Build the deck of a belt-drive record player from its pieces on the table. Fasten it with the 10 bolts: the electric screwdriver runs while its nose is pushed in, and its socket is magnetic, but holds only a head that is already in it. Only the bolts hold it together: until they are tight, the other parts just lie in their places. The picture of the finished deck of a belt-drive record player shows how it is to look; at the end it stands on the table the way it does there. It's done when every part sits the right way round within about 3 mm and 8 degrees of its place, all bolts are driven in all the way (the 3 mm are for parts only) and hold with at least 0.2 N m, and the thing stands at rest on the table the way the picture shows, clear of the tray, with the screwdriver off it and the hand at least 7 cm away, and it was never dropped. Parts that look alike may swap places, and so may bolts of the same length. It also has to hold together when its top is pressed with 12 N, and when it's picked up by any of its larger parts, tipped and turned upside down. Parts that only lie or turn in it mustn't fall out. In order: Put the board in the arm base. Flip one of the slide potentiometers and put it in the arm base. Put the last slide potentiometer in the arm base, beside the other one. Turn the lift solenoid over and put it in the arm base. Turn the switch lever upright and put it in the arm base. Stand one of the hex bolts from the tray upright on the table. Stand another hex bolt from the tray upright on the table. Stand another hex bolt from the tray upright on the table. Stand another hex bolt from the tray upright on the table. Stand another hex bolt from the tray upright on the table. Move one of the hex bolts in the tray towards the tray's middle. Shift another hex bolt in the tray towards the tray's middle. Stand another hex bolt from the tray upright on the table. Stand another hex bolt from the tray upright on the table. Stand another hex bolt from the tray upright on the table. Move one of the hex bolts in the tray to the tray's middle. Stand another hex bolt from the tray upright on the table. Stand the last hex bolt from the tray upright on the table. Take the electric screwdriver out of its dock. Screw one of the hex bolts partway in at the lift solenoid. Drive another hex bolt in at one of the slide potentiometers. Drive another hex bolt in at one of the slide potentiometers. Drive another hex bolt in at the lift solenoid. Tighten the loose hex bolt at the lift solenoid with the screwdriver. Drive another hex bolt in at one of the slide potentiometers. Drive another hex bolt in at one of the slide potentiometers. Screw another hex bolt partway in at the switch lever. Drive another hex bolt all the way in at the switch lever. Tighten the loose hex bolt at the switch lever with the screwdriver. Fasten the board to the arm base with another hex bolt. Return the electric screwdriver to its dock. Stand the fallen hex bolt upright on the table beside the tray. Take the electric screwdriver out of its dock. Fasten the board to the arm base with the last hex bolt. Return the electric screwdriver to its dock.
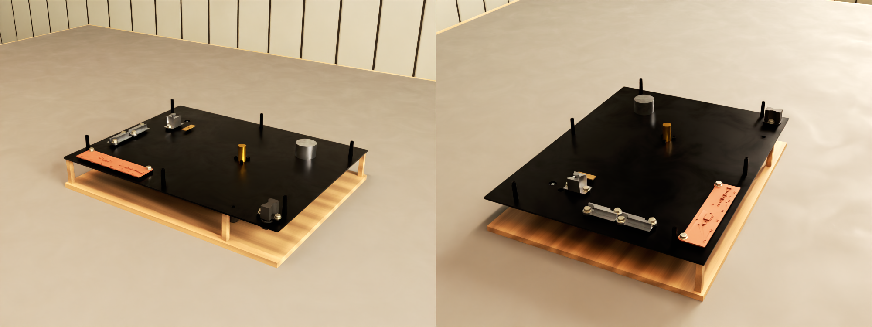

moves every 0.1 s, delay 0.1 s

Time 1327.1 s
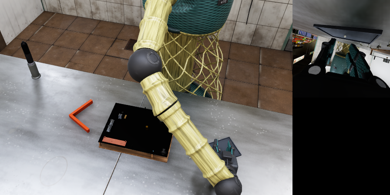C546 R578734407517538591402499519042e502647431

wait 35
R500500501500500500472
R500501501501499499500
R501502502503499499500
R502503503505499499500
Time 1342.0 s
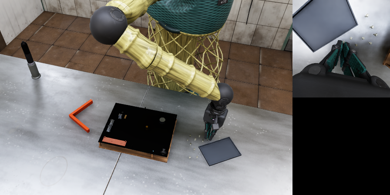C546 R571741429498600496412500548007e474614439

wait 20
R501499501500500500506
hold
hold
R500500500
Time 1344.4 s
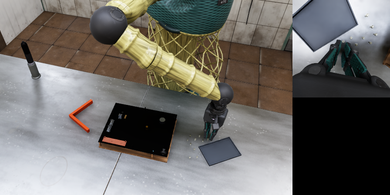C546 R571741430498600496412500548013e474614439

hold
R500499500
R500497501
R500494501
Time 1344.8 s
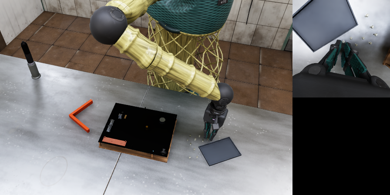C546 R571741430498600496412500548013e474614439

R501493500
R501491500
R501489500500500501531
R498489497497500502500
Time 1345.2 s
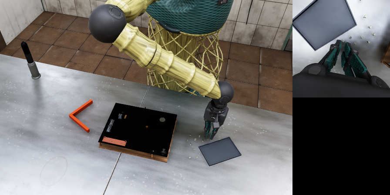C546 R571738430498600496412500548013e473612440

R495490494494500503540
R492488489490500505540
R490484484487500507540
R491484485487500507540
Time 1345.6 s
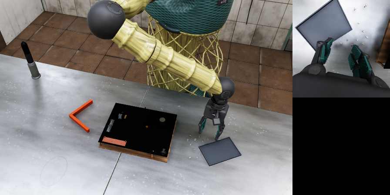C546 R569733427493599488412500548071e473609440

R492487488489500506515
R493490491492500505500
R495493494495500503500
R498496497497500502500
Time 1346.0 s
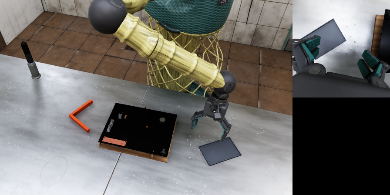C546 R565728421485595473412500548112e474605440

hold
hold
hold
hold
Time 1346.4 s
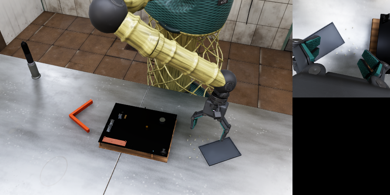C546 R564727420483594470412500548112e475604440

hold
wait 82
R500493500
R500479500e490494506
R500474501
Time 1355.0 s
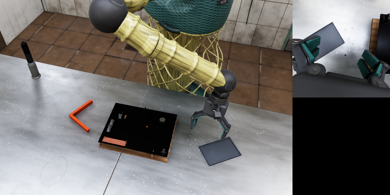C546 R564726420483594470412500548112e475604440

R500484501
hold
hold
hold
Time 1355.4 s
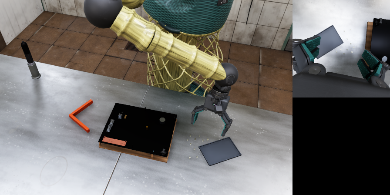C546 R564719421483594470412500548112e472601442

hold
hold
hold
B500500498
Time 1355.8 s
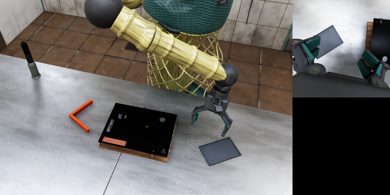C546 R564719420483594470412500548112e472601442

R497500501500501500500 B500500493
R491500501500502500500 B500500485
R483499501500503500500 B500500476
R478499502500503500500 B500500467
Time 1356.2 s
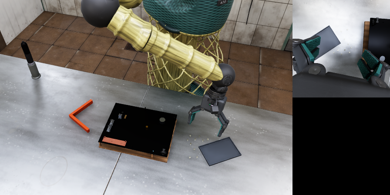C546 R559719421482594471414499551112e467602445

R476499503500503500500 B500500459
R477500504500504500500 B500500452
R479500504499504500500 B500500445
R480499505499503500500 B500500438
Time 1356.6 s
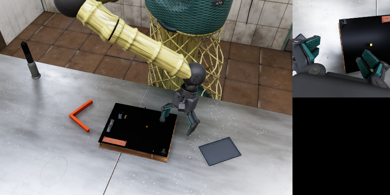C546 R529719425478594475424499565112e441603464

R481499507500503500500e481509516 B500500433
R483500507500503500500 B500500428
R486500507500503500500 B500500423
R488500507500503501500 B500500420
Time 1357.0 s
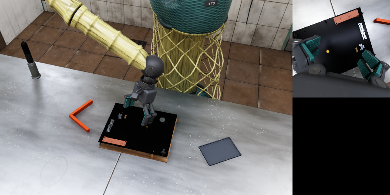C546 R488719440473594480442500581112e410606500

R491499507 B500500418
R494499505500501500500 B500500417
R497499504500501500500 B500500416
R499499502 B500500417
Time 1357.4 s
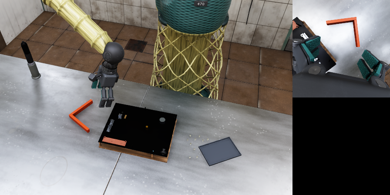C546 R448719468468594488466500594112e389608547

B500500418
R502499498 B500500421
R504499496500499500500 B500500424
R505499493 B500500428
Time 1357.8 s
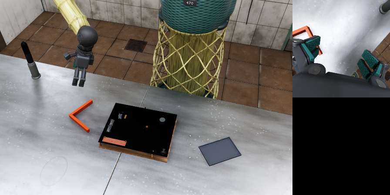C546 R420719501466594497490500599112e382608592

R506499491500498501500 B500500433
R507499488500498501500e500498485 B500500439
R508500486500498500500 B500500446
R508500484500497500500 B500500453
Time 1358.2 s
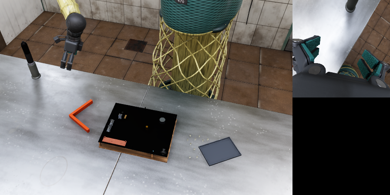C546 R405719529466594502508500600112e384607625

R507499482500497500500 B500500460
R508499480500497500500 B500500468
R508500479500496500500 B500500477
R509500478501496500500 B500500486
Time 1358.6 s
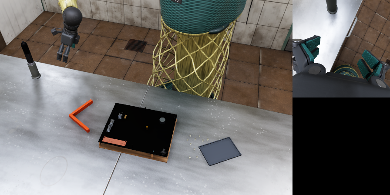C546 R400719542466594505516500599112e387605638

R509500477501496500500 B500500494
R508499477500496500500
R507499482
R505499489499498500500
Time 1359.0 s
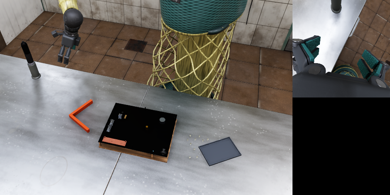C546 R401719537466594505512499599112e387602631

R503500495
hold
hold
hold
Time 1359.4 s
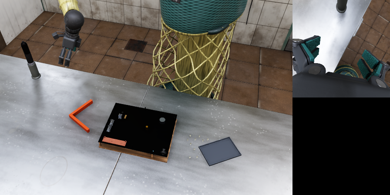C546 R403719534466594504510500599112e387601628

hold
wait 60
R498497499500499501493
R490492498500498504500
R481486496501496507480
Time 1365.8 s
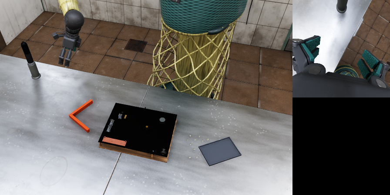C546 R402719534466594503510500600112e387601628

R471482493501494511500
R463481491500492514489
R460482492500492515500
R462485493500492514500e501497504
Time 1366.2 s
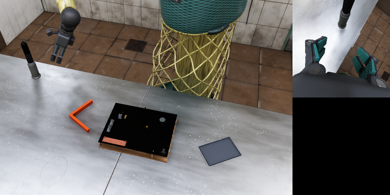C546 R391712531452588500501500600078e388597628

R470490494500494511500
R478495495499495509500
R486498496499497507500
R492500498500498504500
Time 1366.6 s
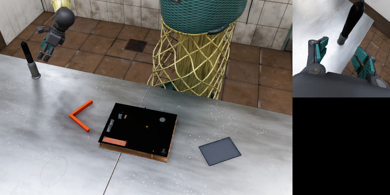C546 R377708529439579495492500600080e388596629

R497500499500499502500
hold
hold
hold
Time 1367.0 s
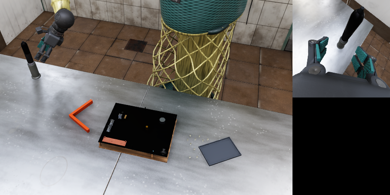C546 R375708528436577494490500599080e388596629

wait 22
R500500500500500500496
R496501500
R491503501500500500490
R485504501
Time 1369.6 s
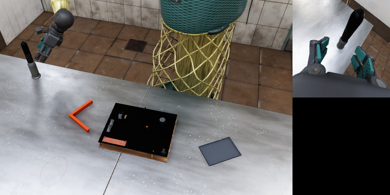C546 R374708528436577494490500599071e388596629

R480505501500500500494
R479506501
R478506501
R480506500
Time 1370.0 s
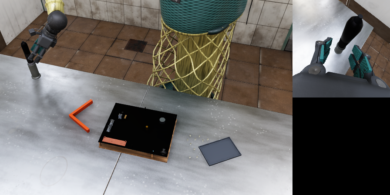C546 R365711529436577494490500600062e388597630

R481505499e499506502
R484504499
R488502499
R492500499
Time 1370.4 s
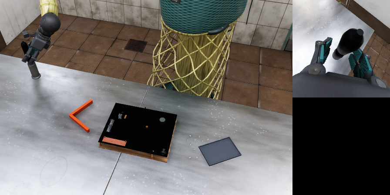C546 R357713529436577494490500600062e388599631

R495500499
hold
hold
R500500500500500500460
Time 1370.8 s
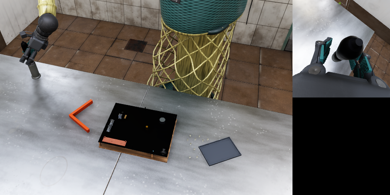C546 R355713529436577494490500600062e388600630

R500499500500500500460
R501499500500500500460
R501499500500500501467
hold
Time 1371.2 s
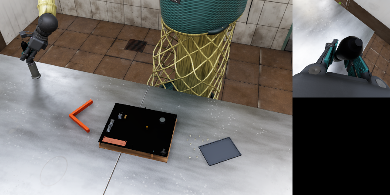C546 R355713529436577494490500600029e388600631

R501500500500500500500
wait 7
R500496500
R500491500
R501483500
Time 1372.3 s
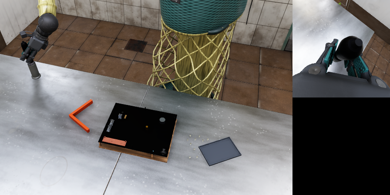C546 R355713529436576493490500600029e388600631

R502478499
R502473499
R501468499e503490513
R500465499
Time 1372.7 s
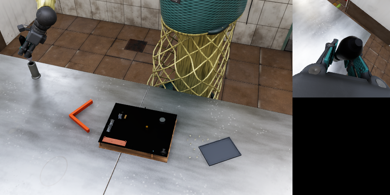C546 R355703529436576493490500599029e389596634

R501464500
R501468500
R501473501
R500480501
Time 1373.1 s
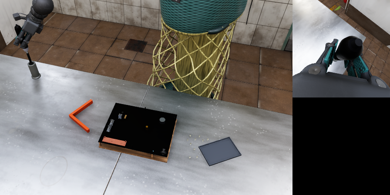C546 R355689529436576493490500599029e391591639

R500485500
R500489499
R501491499e501501504
R501494500
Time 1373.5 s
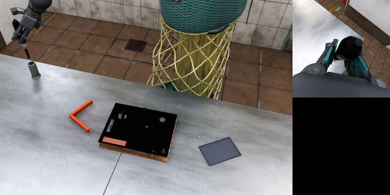C546 R355684529436576493490500599029e392588641

hold
hold
hold
hold
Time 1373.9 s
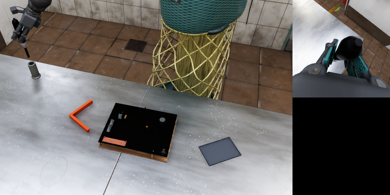C546 R355683529436576494490500599029e392589642

hold
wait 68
B500500502
R504498494500499500500 B500500511
R508498481500497500500 B500500524
